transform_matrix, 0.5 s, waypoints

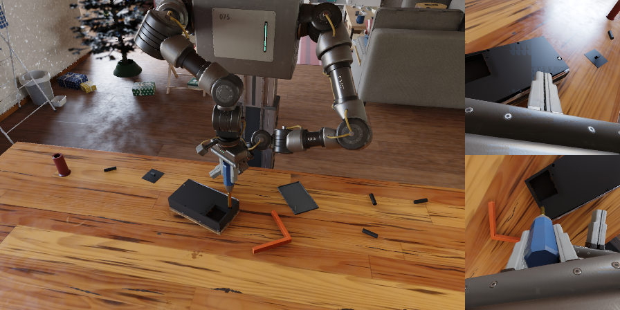R 492 48 207, 0 0 -100, -53 -85 0, 34. L 400 -38 112, 49 -71 -50, -82 -57 0, 1. Base. Camera 1225 274 892, -75 -22 -62, -27 96 -2
right matrix: 0.848 -0.530 -0.004 0.492 -0.530 -0.848 0.003 0.048 -0.005 -0.001 -1.000 0.207; gripper: 0.034
left matrix: 0.286 -0.821 0.494 0.400 -0.409 -0.571 -0.712 -0.038 0.867 0.001 -0.499 0.112; gripper: 0.001
base: 0.000 0.000 0.000

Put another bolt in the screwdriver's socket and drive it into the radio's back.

right matrix: 0.848 -0.530 -0.002 0.490 -0.530 -0.848 0.003 0.048 -0.003 -0.001 -1.000 0.204; gripper: 0.000
left gripper: 0.005
